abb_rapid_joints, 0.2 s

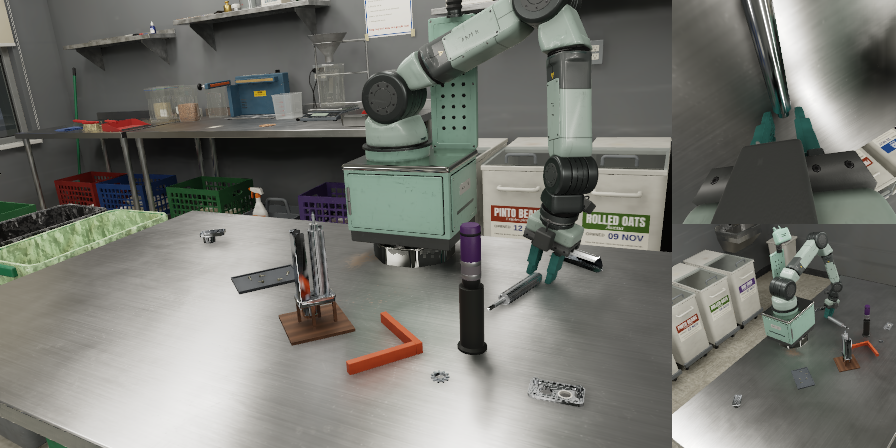R joints -87 58 -16 115 43 31 53, 75 311 20, -18 -23 -96, -27 -92 27, 31. Camera 1164 505 480, -81 -50 -29, -50 86 -9
MoveAbsJ [-87.4,58.4,-16.0,115.2,43.1,31.0,52.6], vmax, fine, tool0;
g_MoveTo 30.9;

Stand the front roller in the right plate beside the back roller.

g_MoveTo 26.9;
